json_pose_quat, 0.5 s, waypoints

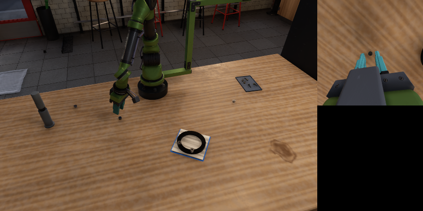R 177 -213 64, -16 -19 -97, -77 64 0, 30. Camera 1023 -227 782, -74 19 -65, 26 96 -2
{"arm": {"position": [0.177, -0.213, 0.064], "rotation": [0.115, 0.420, -0.899, 0.053], "gripper": 0.030}}

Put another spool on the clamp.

{"arm": {"position": [0.179, -0.214, 0.021], "rotation": [0.119, 0.420, -0.898, 0.055]}}
